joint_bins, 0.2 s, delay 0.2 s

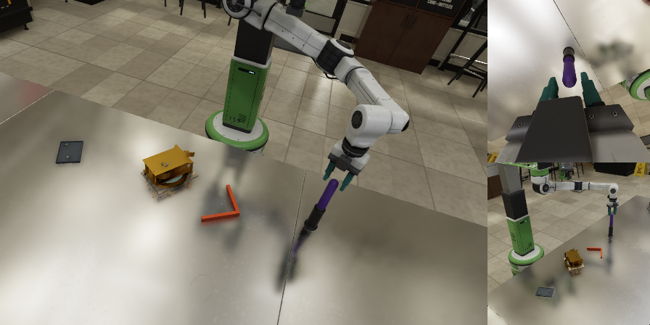R joints -84 77 83 60 -75 -89 48, 717 468 234, 1 0 -100, -40 -92 0, 46. Torso joints 506. Base. Camera 1426 272 846, -73 -9 -68, -28 95 17

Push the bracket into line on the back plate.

120 126 128 161 129 122 114 39 128 128 128 128
